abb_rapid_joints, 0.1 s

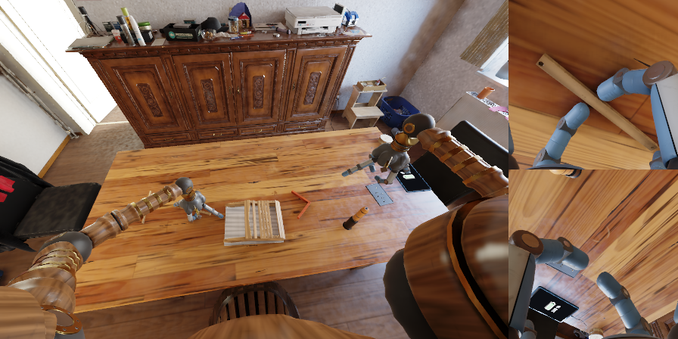R joints 93 72 -91 104 72 -93 16, 514 -631 318, 0 0 -100, 100 -9 0, 21, tips 0 -21 163, 146 0 158, 0 20 163, -146 0 158. L joints 55 52 -111 87 51 -71 23, 604 247 2, 0 0 -100, -92 38 0, 21, tips 0 20 163, 144 0 160, 0 -21 162, -146 0 157. Torso joints 510. Base. Camera 110 -13 987, 61 -9 -79, -14 -99 0
T_ROB_R: MoveAbsJ [93.2,72.0,-90.7,104.4,72.4,-93.5,15.6], vmax, fine, tool0;
T_ROB_R: g_MoveTo 21.5;
T_ROB_R: Set_thumb [0.0,-20.9,162.9];
T_ROB_R: Set_index [145.9,-0.1,157.7];
T_ROB_R: Set_middle [0.0,20.2,162.5];
T_ROB_R: Set_ring [-145.9,-0.1,157.5];
T_ROB_L: MoveAbsJ [54.8,52.2,-110.9,86.7,51.0,-71.4,23.3], vmax, fine, tool0;
T_ROB_L: g_MoveTo 21.5;
T_ROB_L: Set_thumb [0.0,20.3,162.5];
T_ROB_L: Set_index [143.9,0.0,159.5];
T_ROB_L: Set_middle [-0.1,-20.8,162.5];
T_ROB_L: Set_ring [-146.3,0.0,157.3];
Set_torso [509.9];
Set_base [0.0,0.0,0.0];

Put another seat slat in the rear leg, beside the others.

T_ROB_R: g_MoveTo 21.3;
T_ROB_R: Set_index [145.1,-0.1,158.1];
T_ROB_R: Set_middle [0.0,20.3,162.5];
T_ROB_R: Set_ring [-146.4,-0.1,157.0];
T_ROB_L: g_MoveTo 13.6;
T_ROB_L: Set_thumb [0.0,16.3,162.5];
T_ROB_L: Set_index [146.6,0.0,156.9];
T_ROB_L: Set_middle [-0.1,-16.8,162.5];
T_ROB_L: Set_ring [-146.6,0.0,157.5];
